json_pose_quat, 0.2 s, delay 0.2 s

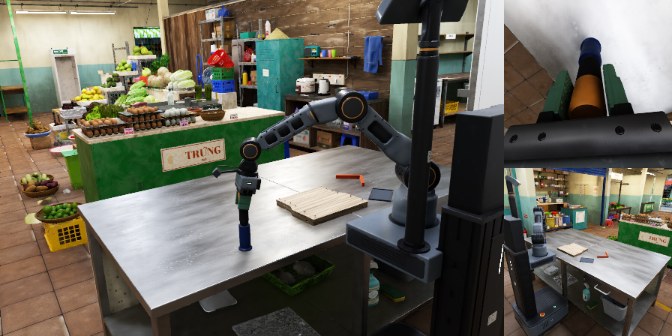R 384 473 927, 7 19 -98, 93 -36 0, 36. Base. Camera -700 1111 1415, 81 -51 -28, -54 -84 -4
{"arm": {"position": [0.384, 0.473, 0.927], "rotation": [0.057, -0.819, -0.565, -0.084], "gripper": 0.036}, "base": [0.000, 0.000, 0.000]}

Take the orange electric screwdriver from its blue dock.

{"arm": {"position": [0.384, 0.473, 0.931], "rotation": [0.057, -0.819, -0.564, -0.085], "gripper": 0.000}}
